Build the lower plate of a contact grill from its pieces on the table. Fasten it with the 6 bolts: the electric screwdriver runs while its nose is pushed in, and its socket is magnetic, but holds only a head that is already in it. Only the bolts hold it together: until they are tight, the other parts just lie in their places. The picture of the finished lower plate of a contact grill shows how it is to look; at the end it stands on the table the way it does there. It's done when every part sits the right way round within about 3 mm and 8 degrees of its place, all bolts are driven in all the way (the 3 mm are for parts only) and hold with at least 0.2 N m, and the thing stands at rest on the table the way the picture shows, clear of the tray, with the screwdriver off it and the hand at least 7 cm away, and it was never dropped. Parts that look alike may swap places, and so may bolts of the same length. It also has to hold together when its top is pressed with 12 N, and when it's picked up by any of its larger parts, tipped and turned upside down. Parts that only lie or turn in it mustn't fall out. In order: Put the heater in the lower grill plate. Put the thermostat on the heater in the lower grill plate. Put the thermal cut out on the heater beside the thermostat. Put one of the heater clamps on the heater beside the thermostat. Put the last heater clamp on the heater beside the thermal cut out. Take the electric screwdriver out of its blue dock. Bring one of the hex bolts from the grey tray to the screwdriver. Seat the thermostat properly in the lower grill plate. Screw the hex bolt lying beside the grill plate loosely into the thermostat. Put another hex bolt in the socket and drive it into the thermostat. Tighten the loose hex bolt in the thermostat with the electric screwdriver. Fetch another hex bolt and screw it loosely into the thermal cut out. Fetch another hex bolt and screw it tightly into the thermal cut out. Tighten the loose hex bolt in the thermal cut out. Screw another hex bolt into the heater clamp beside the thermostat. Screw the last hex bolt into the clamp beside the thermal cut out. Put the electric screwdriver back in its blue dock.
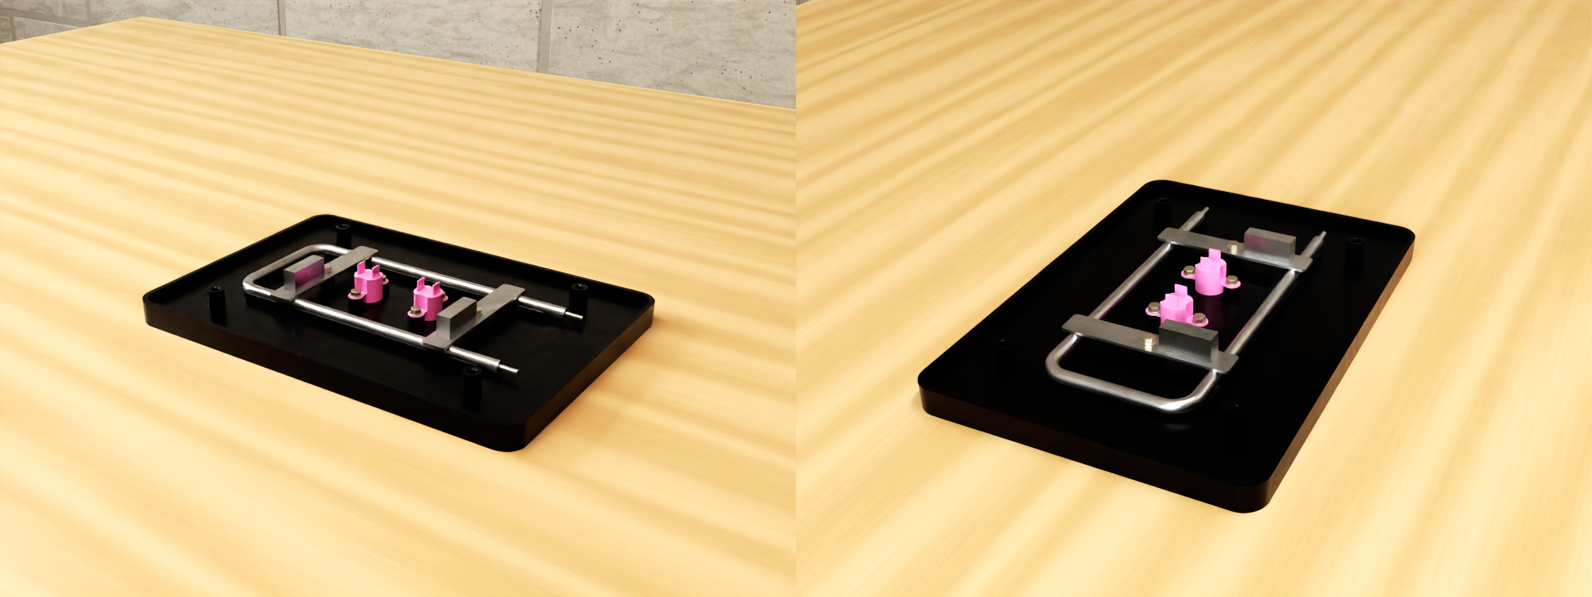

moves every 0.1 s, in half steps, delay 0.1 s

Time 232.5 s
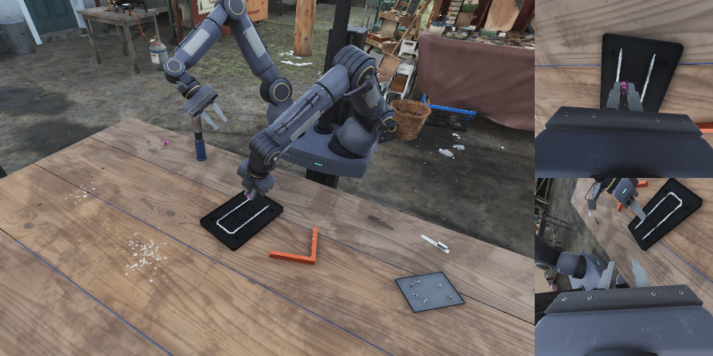C539 R462620471565567464424559472030e470545546 L488662425482596521574527439012e557563445

R417480569536526514500 L494544492485506492500
R414482572534526516500 L499534496493502495500
R413486573533528517500 L500522500
R411496572533530517500 L503512503
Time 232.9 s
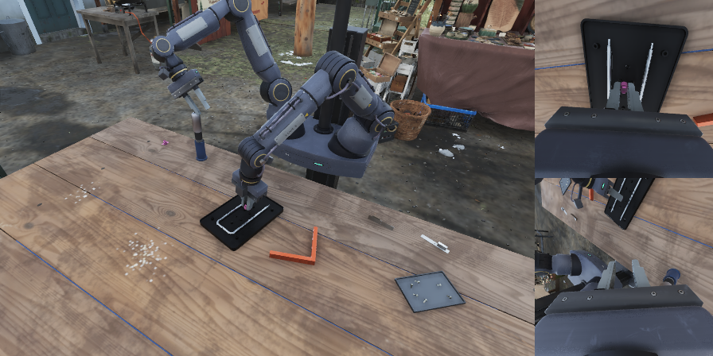C539 R445615486552580471416555501030e474543548 L487671423490599510573514434012e549567449

R407504573531532518500
R404512573530532520500 L503500500
R404518573527532519500
R407524573525532521500
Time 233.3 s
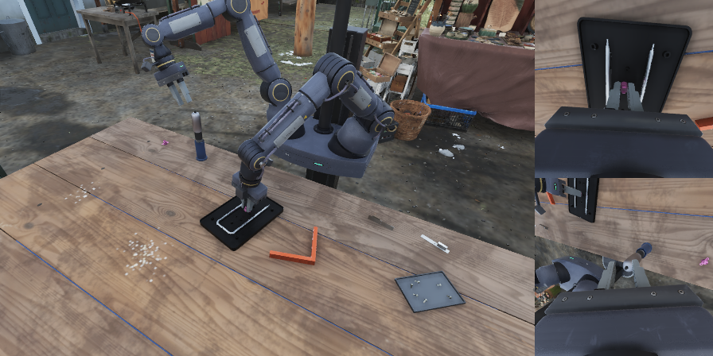C539 R425615501536591480414540531030e473543548 L487673423490599510574514434012e548568448

R413536570522530520500
R421552564521530522500
R430568556518528519500
R442576546514524517500
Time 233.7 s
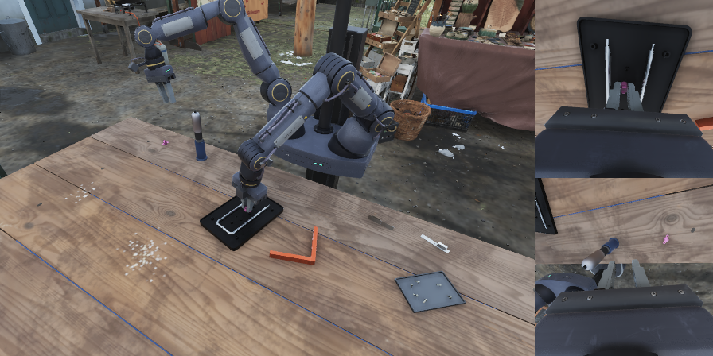C539 R407623515519598489419522555030e468546547 L487673423490599510574514434012e548568448

R450586537511520517500
R460594531509516514500
R466600528507514512500
R471602527506512510500
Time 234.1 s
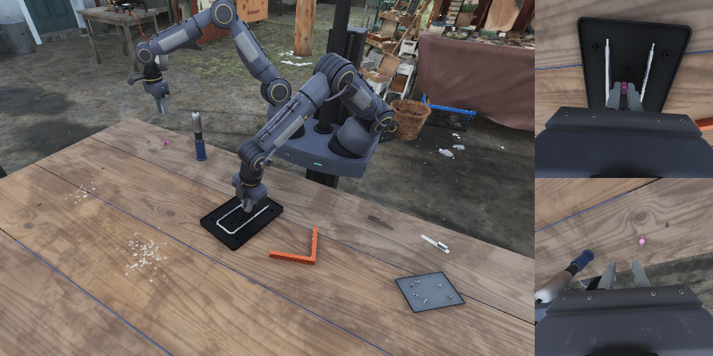C539 R395643524507600497428508569030e459552545 L487673423490599510574514434012e548568448

R475594523505512509500
R480582520504510507500
R486568514502506506500
R490562513501504504500
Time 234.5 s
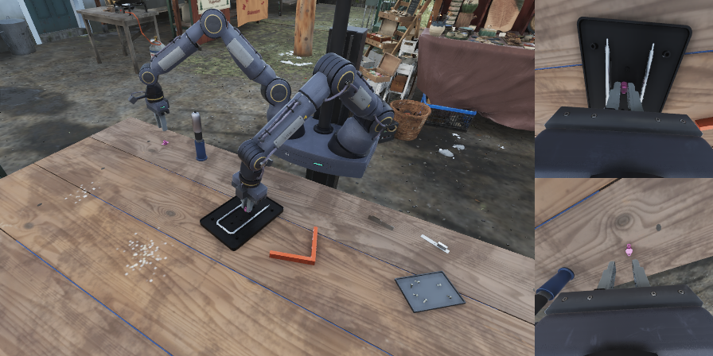C539 R390660528502600499433502574030e453557543 L487673423490599510574514434012e548568448

R495554509
R498540504
R502524499501500502500
R502508499
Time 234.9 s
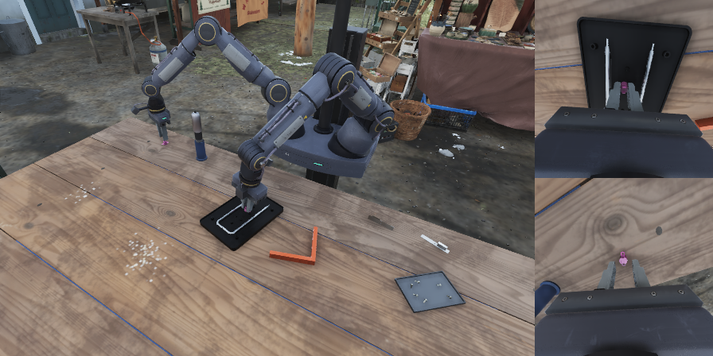C539 R388672530501600500434501575030e448563542 L487673423490599510574514434012e548568448

hold
hold
hold
hold
R503498500
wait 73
L503498500498500501500
L503500500
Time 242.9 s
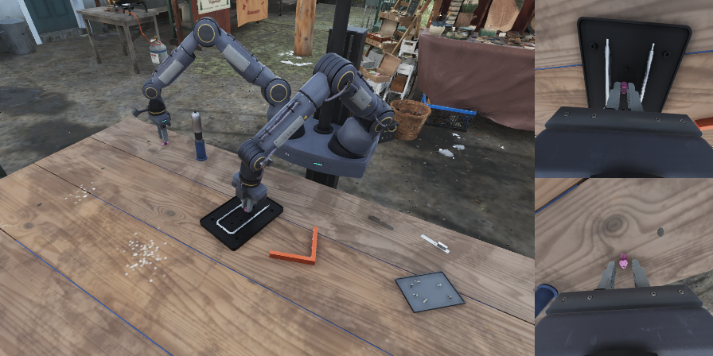C539 R388673530500600501434500575030e447563542 L487673423490599510574514434012e548568448

L503502500
hold
L503502500
hold
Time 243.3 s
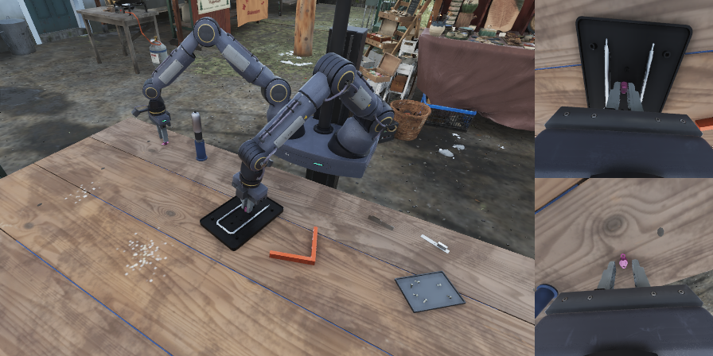C539 R388673530500600501434500575030e447563542 L487673423489599509574514434012e548568448

L506500500
L506498500497500500500
L503498500495500497500
L501500502494500492500
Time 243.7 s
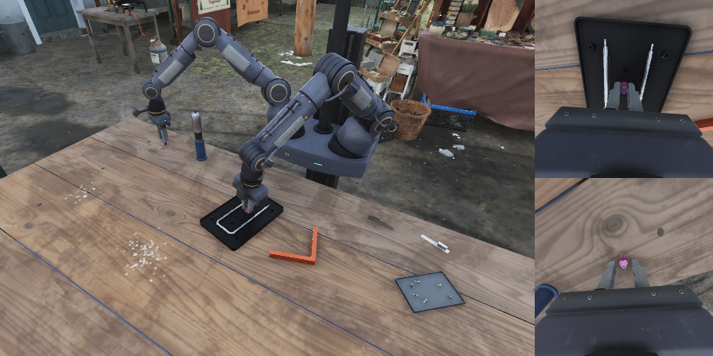C539 R388673530500600501434500575030e447563541 L487674423490599509574514434012e548568448

L501502502492500491500
L501502502491500489500
L501502502489500491500
L503504503494500492500
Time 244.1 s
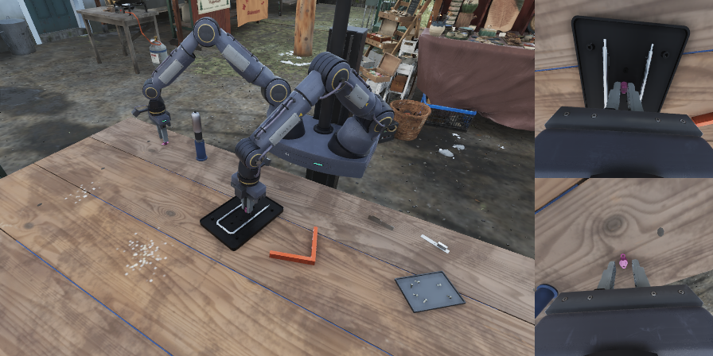C539 R388673530500600501434500575030e447563541 L487674423497600502574504433012e544569454

L503506503496500495500
L503500500501500502500
hold
hold
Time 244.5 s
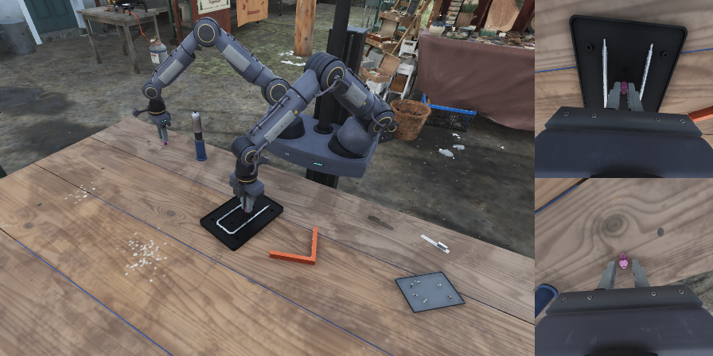C539 R388673530500600501434500575030e447564541 L487674423498600500574501433012e543569454

hold
hold
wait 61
L503496500508500506500
L504494502516500516500
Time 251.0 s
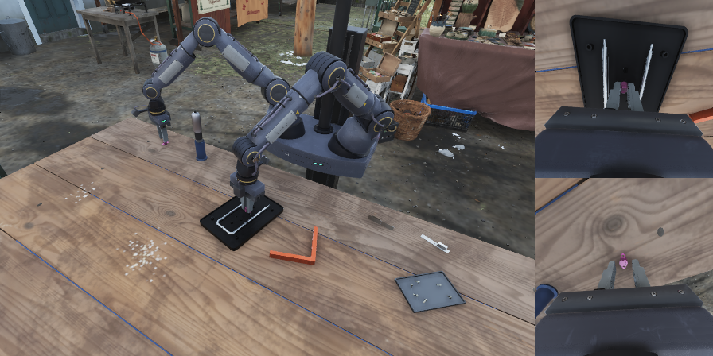C539 R388673530500600501434500575030e447563541 L487674423498600501574502433012e544568453

L503492500516500516500
L501496502
L500500503
L501504502
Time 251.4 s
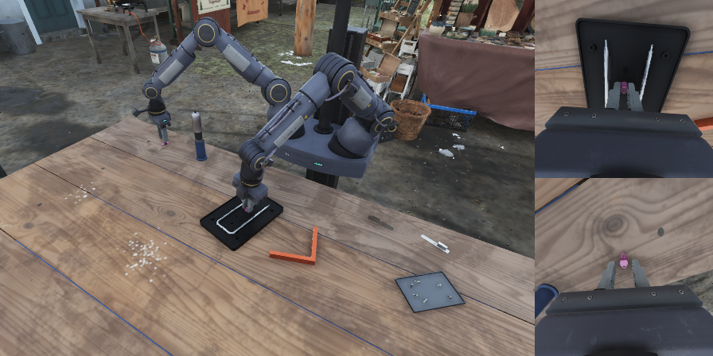C539 R388673530500600501434500575030e447563542 L487673423490599510574514434012e548568448

hold
hold
L504498499
L504500499497500500500
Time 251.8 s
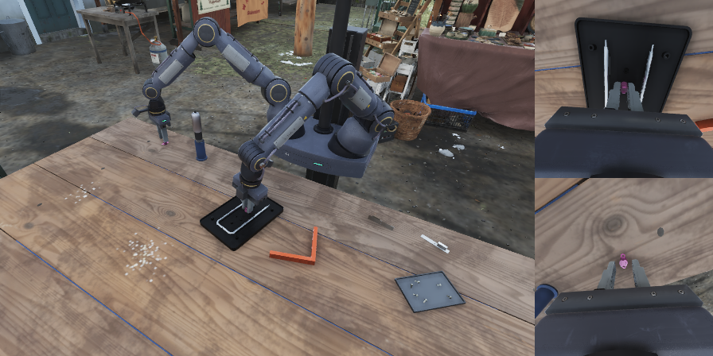C539 R388673530500600501434500575030e447563542 L487674423490599509574514434012e548568448

L504500499493500495500
L504500499492500491500
L503500500491500489500
L503502500491500489500
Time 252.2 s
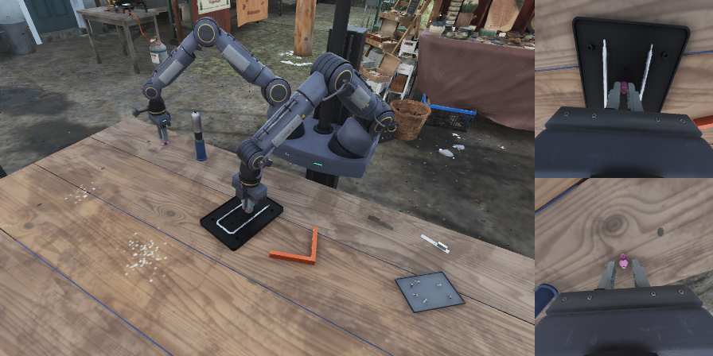C539 R388673530500600501434500575030e447563542 L487674423493600506574509433012e546568450

L504504502492500491500
L503504503495500494500
hold
hold
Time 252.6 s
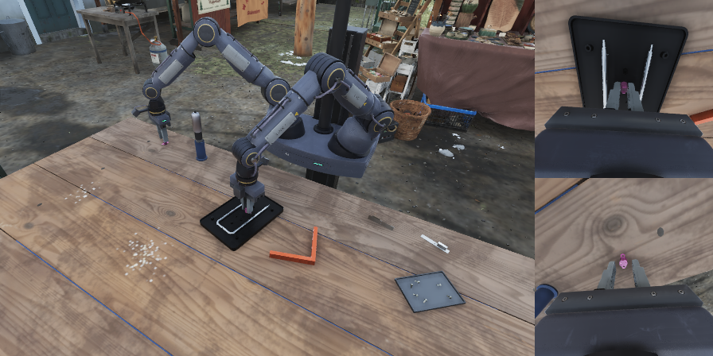C539 R388673530500600501434500575030e447563542 L487675423500600501574501433012e543569454

hold
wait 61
L502500499497498500500
L500502497
hold
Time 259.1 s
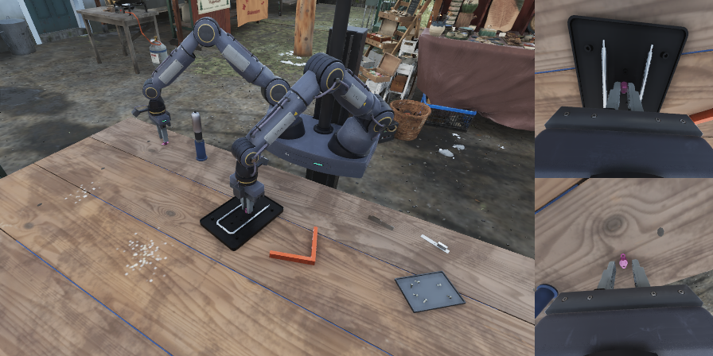C539 R388673530500600501434500575030e447563542 L487675423500600500574500433012e542569455

hold
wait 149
L503502500500500500515
L503502500500500500510
hold
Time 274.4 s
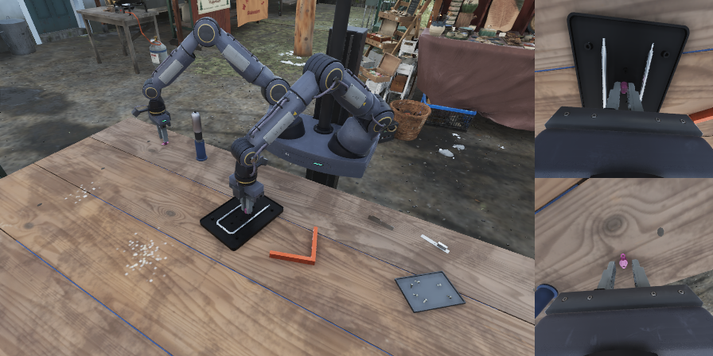C539 R388673530500600501434500575030e447563541 L487675423500600499575499434012e542570455

hold
hold
L503498500
L503496500
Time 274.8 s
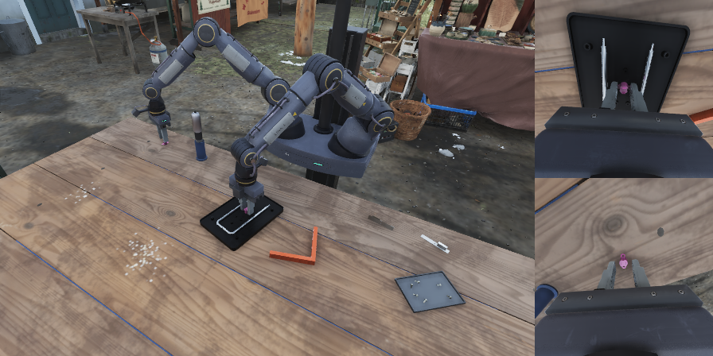C539 R388673530500600501434500575030e447563541 L487675423500600499575499434022e542570455

R503504500 L503488500
R504510502 L503478500
R503516500 L507460499
R500518500 L514446498500500500540
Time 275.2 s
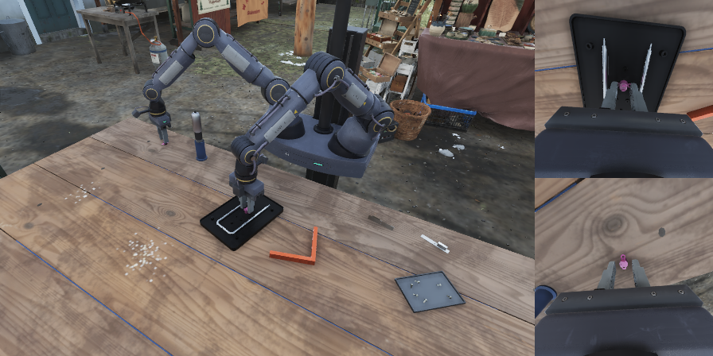C539 R388676530500600501434500575030e446564541 L487671423500600499575499434022e543567455

R503514500 L538448499500500500540
R504510502500500500470 L565462500500500500540
L591478497500498500540
L606488492500498500540
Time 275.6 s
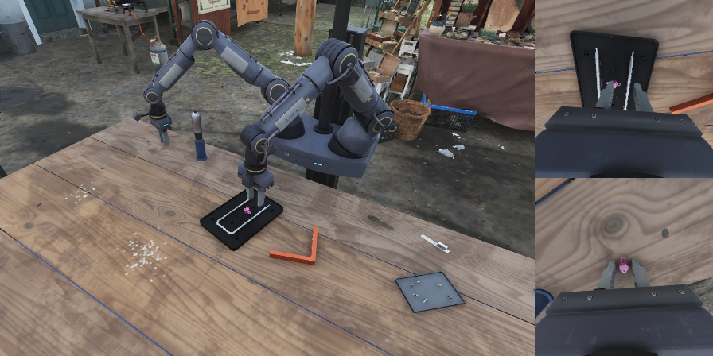C539 R388678530500600501434500575030e445566541 L496663422500600499575499434042e550560456

L611496493502498499540
L611500493502500499538
L611502493500500500500
L613504491500498500500
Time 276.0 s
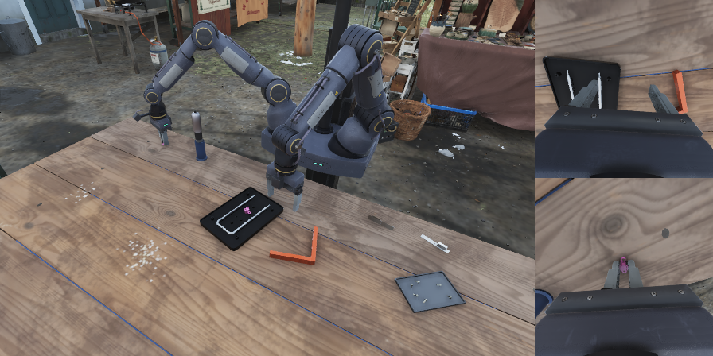C539 R388678530500600501434500575015e445566541 L519663421500600500575500434100e564551455

L610502491
L607500491
L609498490
L606498489500498500500
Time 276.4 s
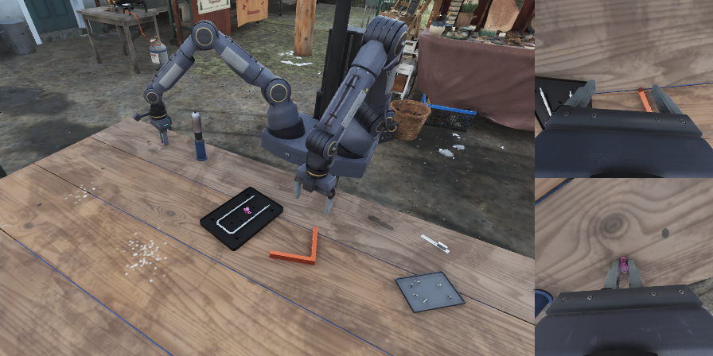C539 R388678530500600501434500575015e445566541 L542663419500600500576500435102e578546454

L609500490
L606504492
L606504492502498499500
L606502489
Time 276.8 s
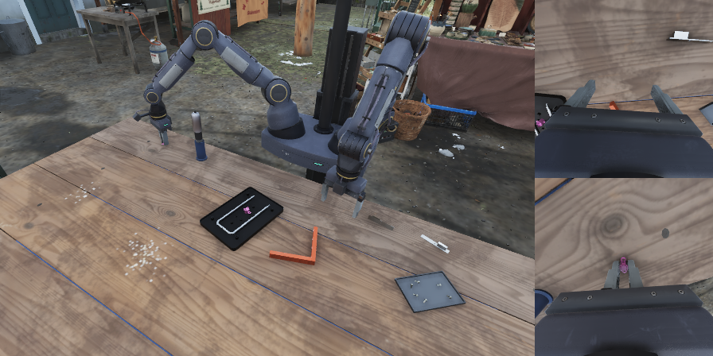C539 R388678530500600501434500575015e445566541 L564664416500600500577500436102e592543454

L603500489
L604500491
L593506493500498500500
L584514492
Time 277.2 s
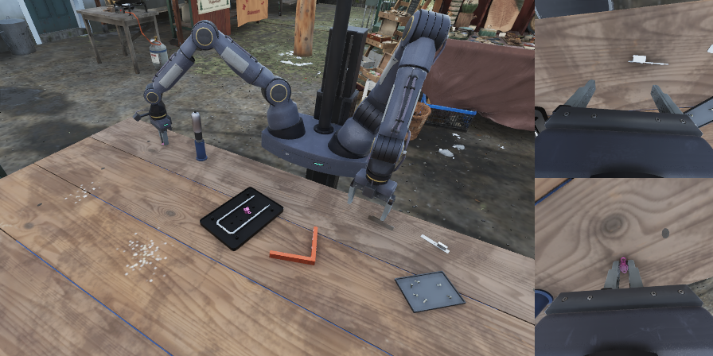C539 R388678530500600501434500575015e445566541 L585664414500600500577500436102e604542455

L567526493
L550534497
L527534501
L510526502
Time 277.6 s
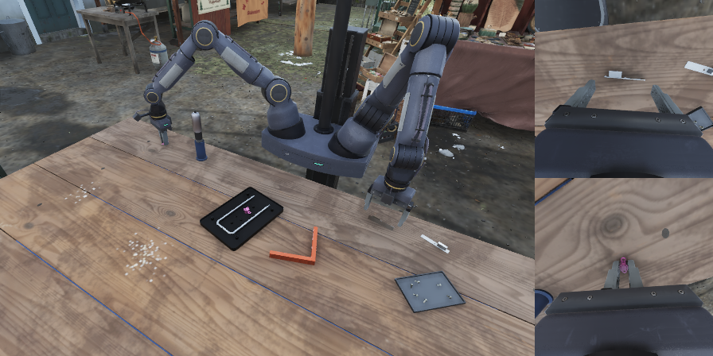C539 R388678530500600501434500575015e445566541 L598670413500600500578500437102e609544452

L501514502
hold
hold
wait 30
R501494502
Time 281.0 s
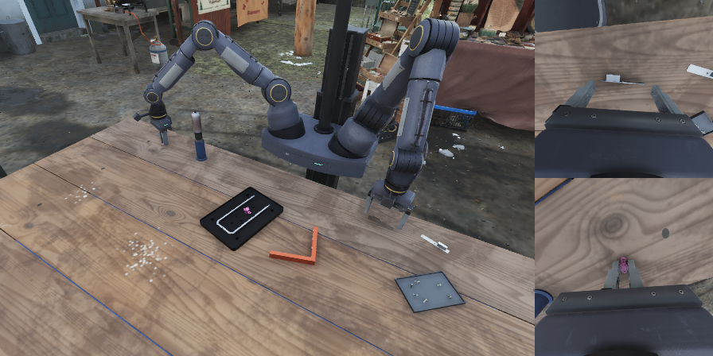C539 R388678530500600501434500575015e445566541 L598673413500600500578500437102e608545449

R501484502
R505468496
R510452484500496500500
R519448463500488500500
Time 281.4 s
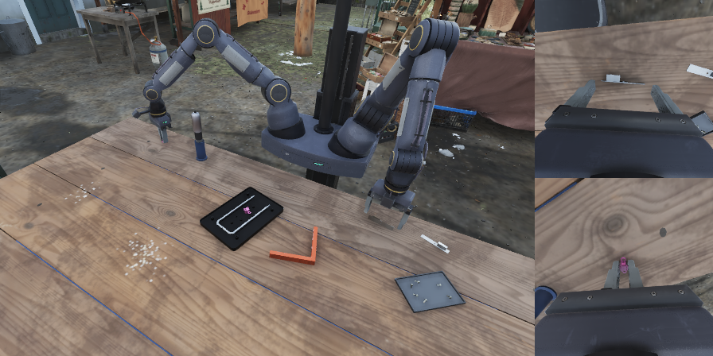C539 R389674530500600501434500575015e447564541 L598673413500600500578500437102e608545449

R531454437499480498500
R540464417499472498500
R545474405499470498500
R547482400497468497500
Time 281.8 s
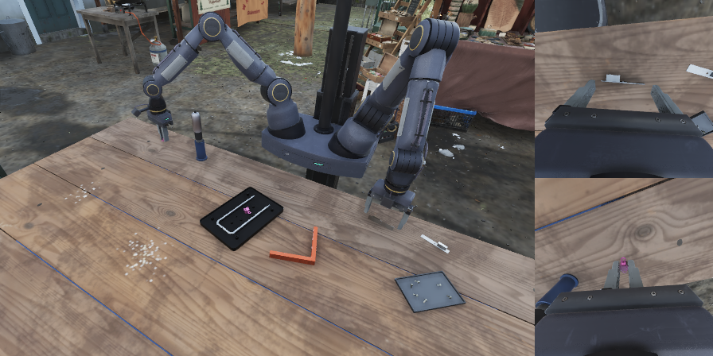C539 R396665513501600500421500562015e453558537 L598673413500600500578500437102e608545449

R547484398497468497500
R547484398496468498500
R551484392496466498500
R552486397497466500500
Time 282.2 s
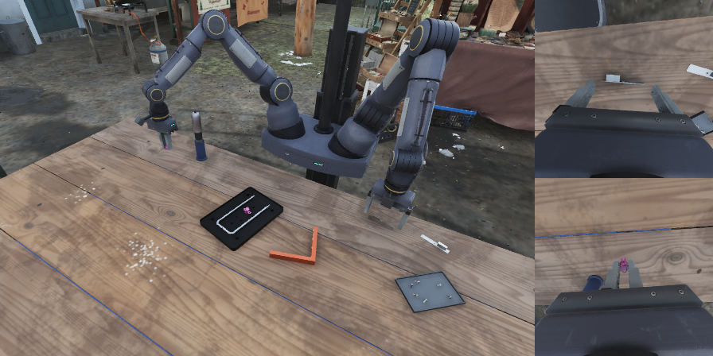C539 R406662491503600498409503541015e455556531 L598673413500600500578500437102e608545449

R551490402497468500500
R554490405496468498500
R558490404496466498500
R564490405496464498500
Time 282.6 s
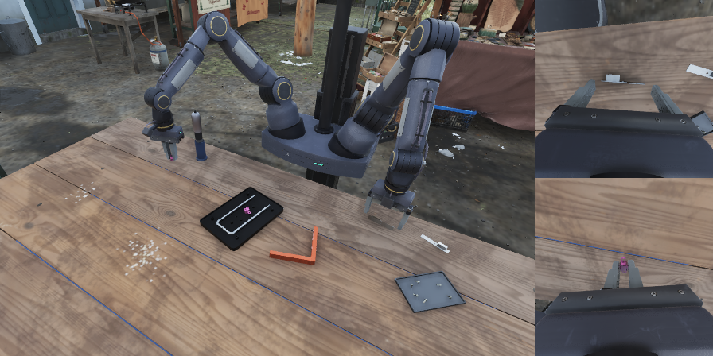C539 R417660470504600497402504518015e456557523 L598673413500600500578500437102e608545449

R568496409496464498500
R571498414494462500500
R576498416496462501500
R578498419496462501500
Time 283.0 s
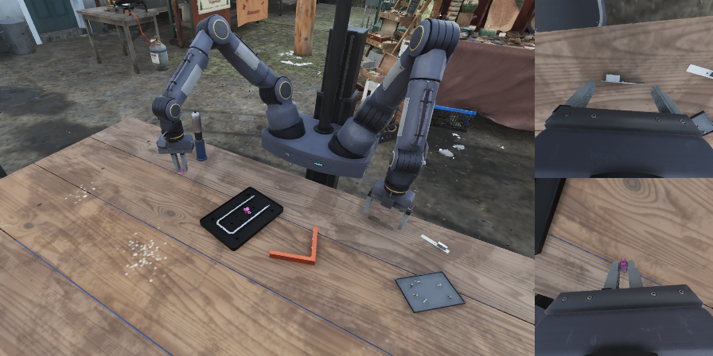C539 R429660454505600496400505494015e457559517 L598673413500600500578500437102e608545449

R585502421494462500500
R590506427494462500500
R591510434494460500500
R589510438494460500500
